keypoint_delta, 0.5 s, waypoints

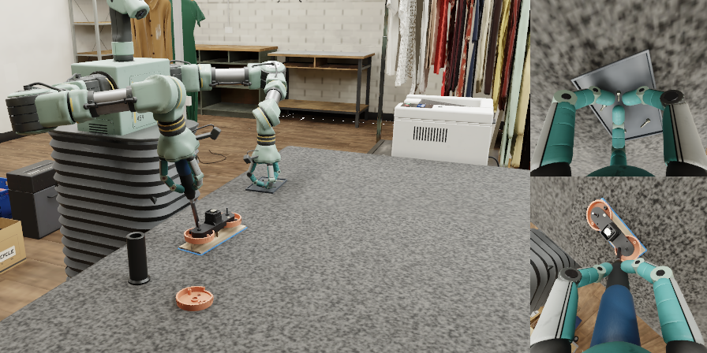R -182 386 1188, 14 94 30, -26 33 -91, 22, tips 0 -19 145, 17 3 145, -13 17 145. L 3 553 1666, 0 100 0, -98 0 21, 13, tips 0 14 132, 13 -7 133, -12 -7 132. Base. Camera 555, 0 30 96, 100 0 0

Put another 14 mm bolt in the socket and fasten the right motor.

R500499500497506487504496513t500524487i469490480m525476480 L500500501512501496487501501t500492500i494504500m506504500 B500500500
